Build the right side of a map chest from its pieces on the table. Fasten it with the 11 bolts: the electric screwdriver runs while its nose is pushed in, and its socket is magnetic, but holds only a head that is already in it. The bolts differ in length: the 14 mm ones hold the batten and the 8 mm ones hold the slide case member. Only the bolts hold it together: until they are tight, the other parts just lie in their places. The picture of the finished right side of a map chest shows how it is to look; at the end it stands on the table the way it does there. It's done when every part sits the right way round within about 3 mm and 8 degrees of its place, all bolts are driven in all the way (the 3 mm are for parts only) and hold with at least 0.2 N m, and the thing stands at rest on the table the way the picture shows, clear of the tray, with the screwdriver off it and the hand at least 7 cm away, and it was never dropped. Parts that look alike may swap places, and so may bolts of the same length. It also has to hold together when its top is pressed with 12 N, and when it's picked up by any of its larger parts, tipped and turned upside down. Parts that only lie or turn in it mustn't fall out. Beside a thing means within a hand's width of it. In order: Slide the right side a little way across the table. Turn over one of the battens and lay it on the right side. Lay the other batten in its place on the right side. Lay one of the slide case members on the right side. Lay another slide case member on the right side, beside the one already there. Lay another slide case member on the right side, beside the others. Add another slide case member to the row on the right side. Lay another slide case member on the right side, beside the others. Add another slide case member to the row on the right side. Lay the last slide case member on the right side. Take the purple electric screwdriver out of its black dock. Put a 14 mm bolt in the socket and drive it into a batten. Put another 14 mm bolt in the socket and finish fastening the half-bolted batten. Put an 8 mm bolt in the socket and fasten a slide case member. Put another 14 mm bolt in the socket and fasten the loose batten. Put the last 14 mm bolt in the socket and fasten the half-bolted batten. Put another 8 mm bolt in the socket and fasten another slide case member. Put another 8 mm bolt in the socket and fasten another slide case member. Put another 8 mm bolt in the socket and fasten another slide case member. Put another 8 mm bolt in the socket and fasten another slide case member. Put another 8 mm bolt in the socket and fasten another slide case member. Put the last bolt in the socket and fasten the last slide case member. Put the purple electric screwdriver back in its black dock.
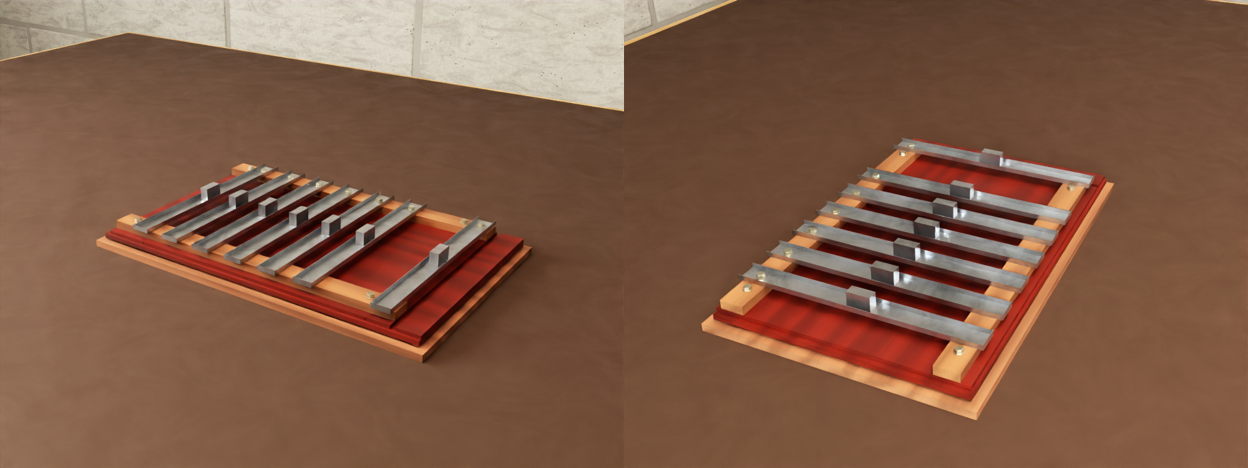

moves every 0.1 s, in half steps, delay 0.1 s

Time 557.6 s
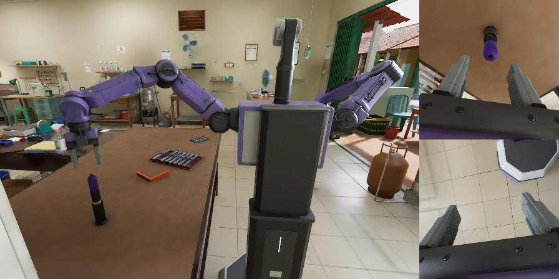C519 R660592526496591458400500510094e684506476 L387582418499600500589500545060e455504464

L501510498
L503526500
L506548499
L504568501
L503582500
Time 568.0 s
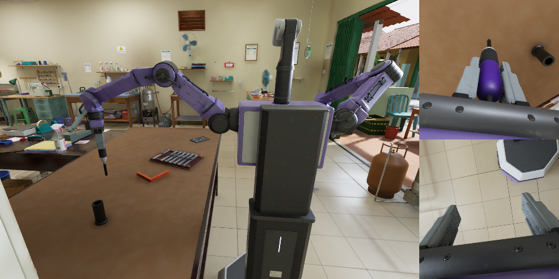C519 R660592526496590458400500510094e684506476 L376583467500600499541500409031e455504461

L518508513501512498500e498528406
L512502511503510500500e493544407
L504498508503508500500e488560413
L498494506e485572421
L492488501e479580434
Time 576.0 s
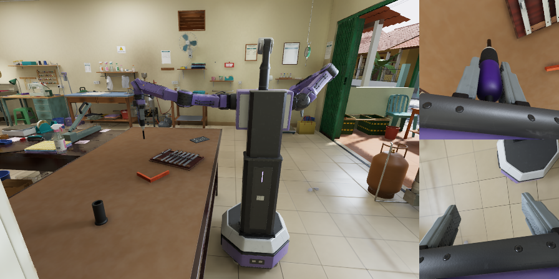C519 R671591658498590457400500506094e697505608 L383578584500600500549500413031e461540558

R471500528500490500500 L498498436500490500500e512506481 B500500543
R471500525500490500500 L501498433500490500500 B500500550
R470500523502490501500 L504498435500492500500 B500500556
R472500521502492501500 L507498440500492500500 B500500563
R473500519500492500500 L511496446500492500500 B500500569
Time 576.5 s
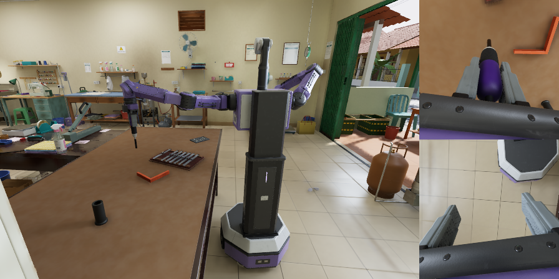C519 R648592676508590458402500482094e684504631 L386579538501600500567500426031e467541536

R474500515500494500500 L513496450500492500500 B500500574
R475500513500494500500 L512496454499494502500e509506492 B500500578
R476500509502494501500 L514498458499494502500 B500500582
R480500507500494500500 L517498465500494500500 B500500586
R482500504 L517498470 B500500588
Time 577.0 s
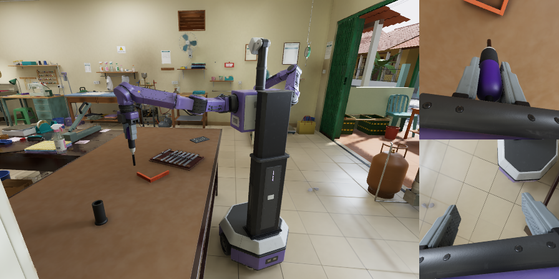C519 R612592691520590462412500452094e659505658 L406578477500600500587500451031e482542506

R485500504500496500500 L515496476500496500500 B500500590
R489502502 L512496484 B500500591
R492500501 L511496488 B500500591
B500500590
L503498500 B500500589
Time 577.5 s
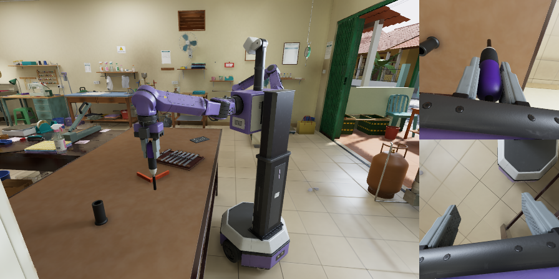C519 R570592694532590471433500426094e625505678 L448578424500600500599500483031e509541478

R503500502 L498498503 B500500587
R508502503 L492498507 B500500584
R512502504 L487496510500502500500 B500500580
R515500506500502500500 L482496514 B500500576
R517500508500504500500 L475496516500504500500 B500500571
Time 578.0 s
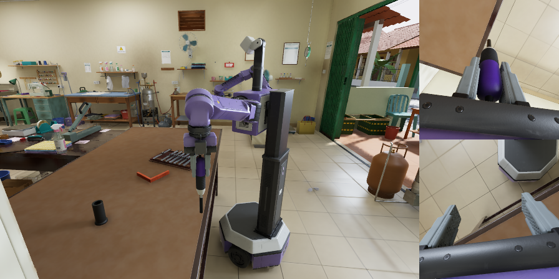C519 R536592685539590482457500410094e592505685 L495578391500600500599500512031e539541460

R520500510500506500500 L470498517500506500500 B500500565
R524502511500506500500 L462498517500506500500e488504499 B500500559
R526500515500508500500 L457496517500506500500 B500500552
R528500516500508500500e533506513 L453496519500506500500 B500500545
R530500517500508500500 L448496519500508500500 B500500537
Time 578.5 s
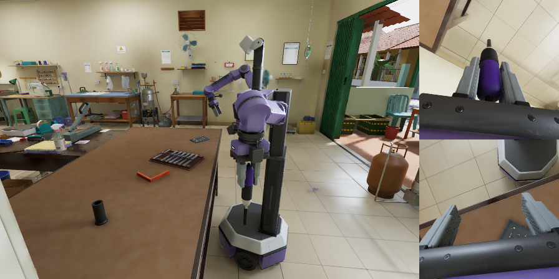C519 R517592675541590489473500404094e571504686 L527578379500600501596500529031e563541452

R530500520500508500500 L446496519500510500500 B500500530
R533500523500508500500 L441496518500510500500 B500500522
R533500523500508500500 L438498519499510502500 B500500514
R533500523500510500500 L437498520499508502500e482502494
R533502523500510500500 L440498520500508500500
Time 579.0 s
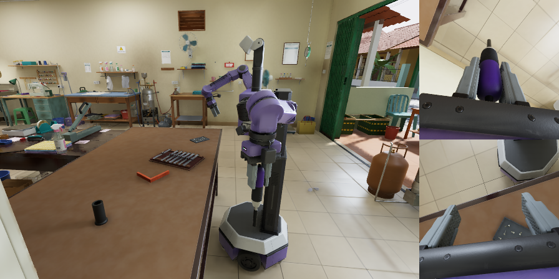C519 R515591674541591490475500403094e567505688 L531578377500600500595500531031e572540450

R528502519 L448496519500508500500
R520500513498504499500 L464496511
R512500507 L480498507
hold
R502500501
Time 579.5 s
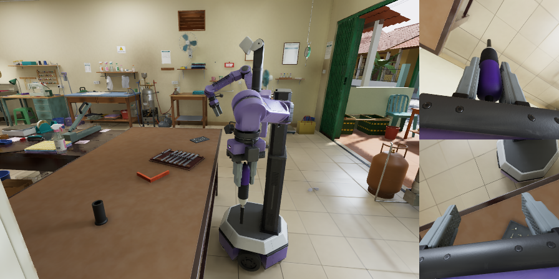C519 R519592677541590487471500404094e573506689 L523578380500600500596500527031e568540449

hold
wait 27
L497498508500504500500
L493498520500512500500
L483498540500524500500
L471498565500540500500
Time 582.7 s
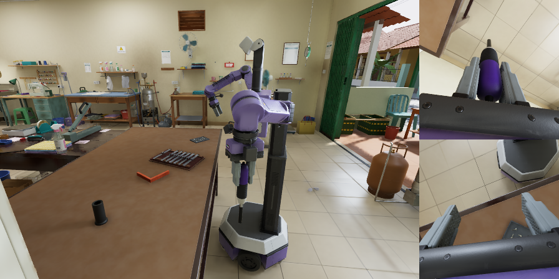C519 R519591677541590487471500404094e573506689 L522579382500600500597500523030e569541449

L461498588500554500500
L453496605500566500500e539516512
L450496615502572501500
L445496622503576500500
L446500625503576500500
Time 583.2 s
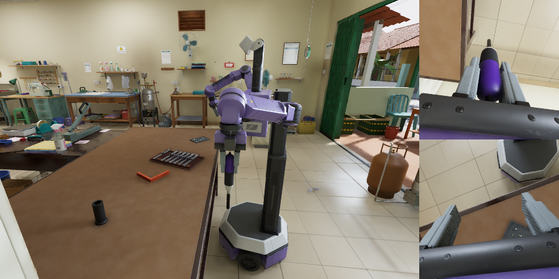C519 R519591677541590487471500404094e573506689 L513578401500600500598500481030e577543452

L447502623501576498500e509516502
L449502624500576500500
L447500623500576500500
L446502625503576500500
L443502622503576500500e471518485
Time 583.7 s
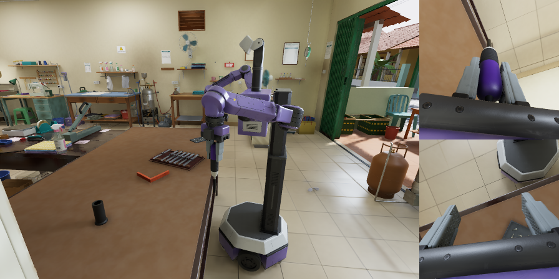C519 R519592677541590487471500404094e573505690 L502579427500600499574500432030e580546452

L441504621503576500500
L442504617500576500500
L443502618500576500500
L448502619500576500500
L448502619502574501500
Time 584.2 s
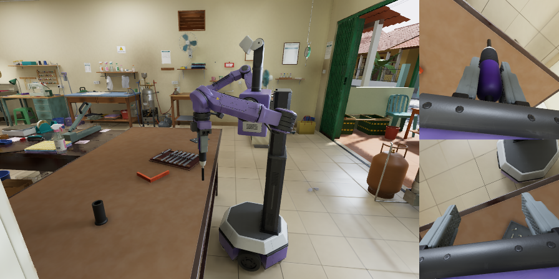C519 R519592677541590487471500404094e573505690 L490580452501600500527500404030e571549449

L448502619502574501500e419514481
L445504619502574501500
L445506619500576500500
L446508617500576500500
L448506619500574500500
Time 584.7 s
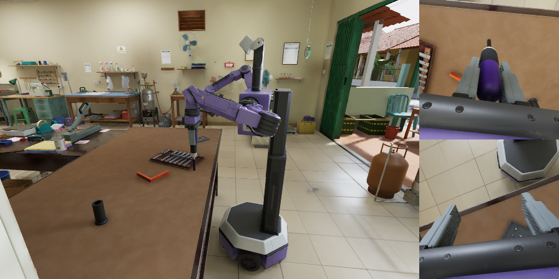C519 R519592677541590487471500404094e573505690 L479582477501600500473500404030e554551445

L448506619502574501500
L448508619502574501500
L446510617502576501500e379502527
L445508616500576500500
L443508618500574500500
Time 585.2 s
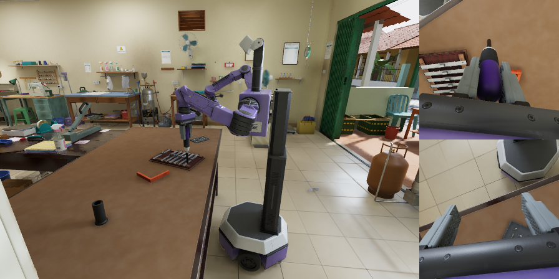C519 R519592677541590487471500404094e573506689 L466584504501600500423500437030e525551449

L445506622502574501500
L445506622502574501500e386498564
L444508621502576501500
L442510619502574501500
L440512623502574501500
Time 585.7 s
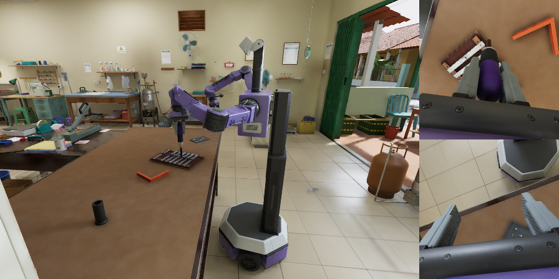C519 R519592677541590487471500404094e573506689 L456586527501600500402501481030e505550459

L441512624500574503500e408514598
L444512623500576503500
L449512614502570501500
L454510601502564501500
L465508579502550501500
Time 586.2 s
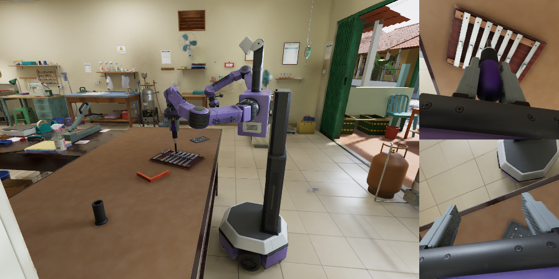C519 R519592677541590487471500404094e573506689 L443589554501600500408501538030e484553484

L476504555502534501500e475518553
Re500500500 L487502530502518501500
hold
hold
hold
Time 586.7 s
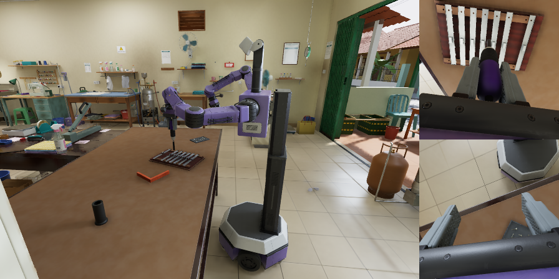C519 R519591677541590487471500404094e573506689 L440590561500600500415500552030e480555491

L500500500
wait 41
R498500499
R488504496502506504500
R470512493504512508500
R441526488506522515500
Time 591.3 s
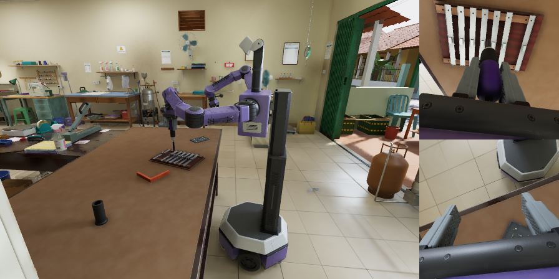C519 R519592677541591487471500404094e573506689 L440590561500600500415500552030e480555491

R415542486510532523500
R394558480514540528500e440514493
R384572480517544530500
R384580480517544530500
R390584482518542529500
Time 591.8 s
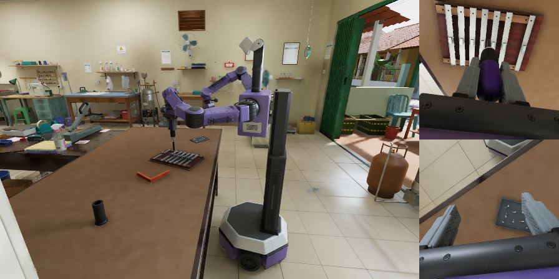C519 R502601674524596487450501414094e562508687 L439590561500600500415500552030e480555491

R396584484518540526500e417522467
R404582488519536524500
R420574490516530519500
R438562493514524515500
R461542495509516512500
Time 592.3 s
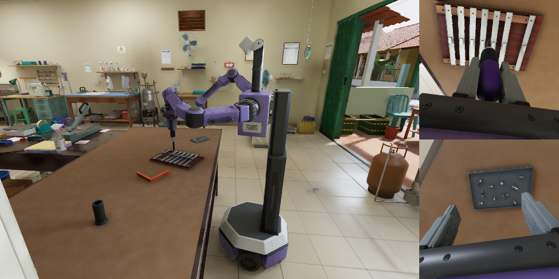C519 R481618671505600496428501431094e544512680 L439590561500600500415500552030e480555491

R478524499
R492510501
hold
hold
hold
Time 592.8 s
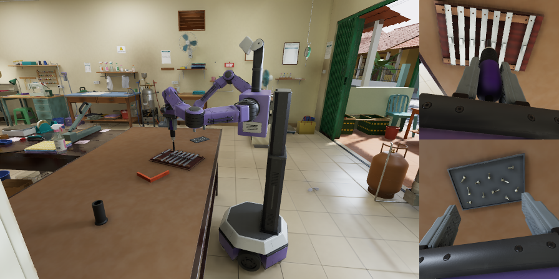C519 R475624670500600500423500436094e539515677 L440590561500600500415500552030e480555491

hold
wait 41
R498500499502498501460
R497502498502488501460
R492508494505474504460e496510505
R484514488505454506460
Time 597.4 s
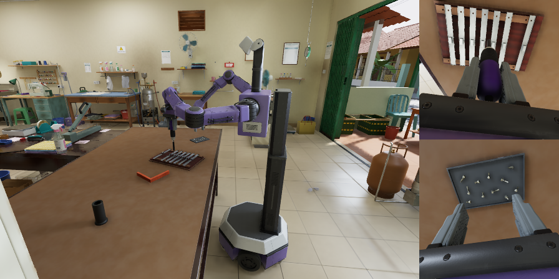C519 R475624670500600501424500435054e539515676 L439590561500600500415500552030e480555491

R476520485507436510500
R470526480508422513500
R468532479506414515500
R468538473505414516500e491540518
R469542474504420515500
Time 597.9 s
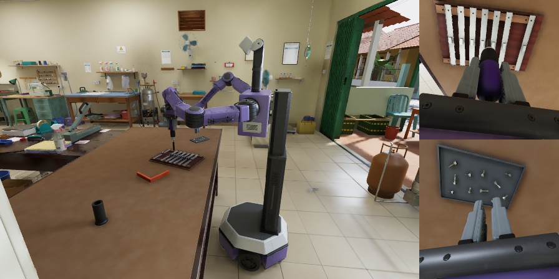C519 R470629666492600503460500408014e537519678 L439590561500600500415500552030e480555491

R474546478503436512500
R482546484503452510500
R490540490
R496530495500488503500
R498516499500496503500
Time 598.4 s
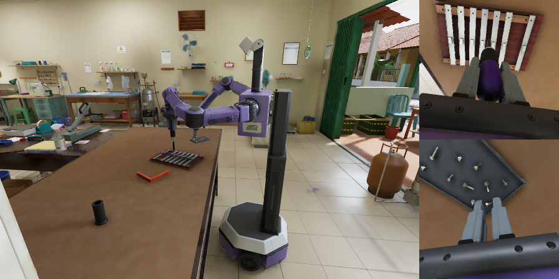C519 R465638662483599500505500400014e534528681 L439590561500600500415500552030e480555491

R500508500
hold
hold
hold
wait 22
R502500501500504500495
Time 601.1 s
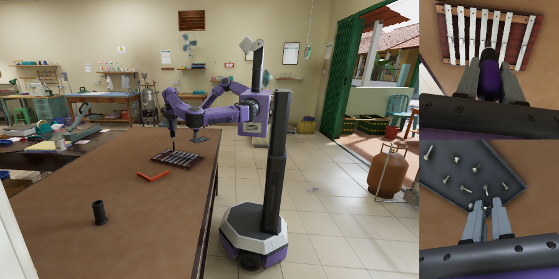C519 R465640662482598499506501400014e533529680 L439590561500600500415500552030e480555491

R506502502500512500500
R510502503500520500500e500494497
R513504502500524500500
R512504504498524499500
R509508504
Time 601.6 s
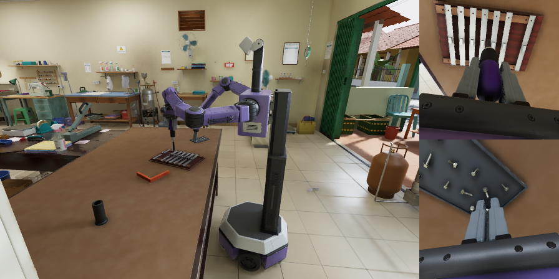C519 R466641662482598501497501400008e533528680 L439590561500600500415500552030e480555491

R503510502500510500500
R500512500
R500512500
R502512501
R503510500
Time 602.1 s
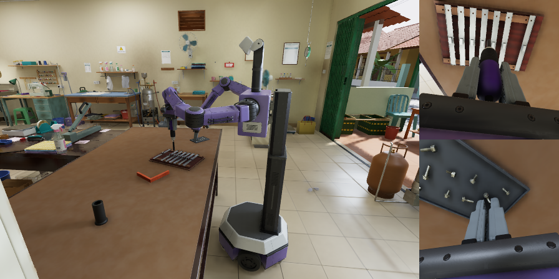C519 R467643663483598502489500401008e532528678 L439590561500600500415500552030e480555491

R500500500
hold
hold
hold
hold
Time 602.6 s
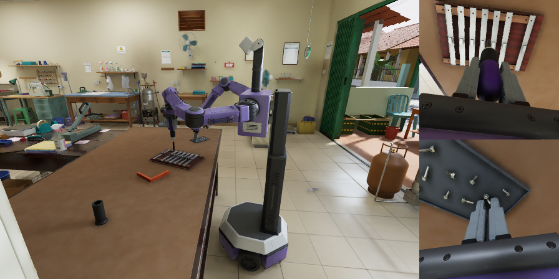C519 R467643663483598502489501401008e532528678 L440590561500600500415500552030e480555491

hold
R502500501500500500503
R502500501500500500503
R502500501500500500496
hold
hold
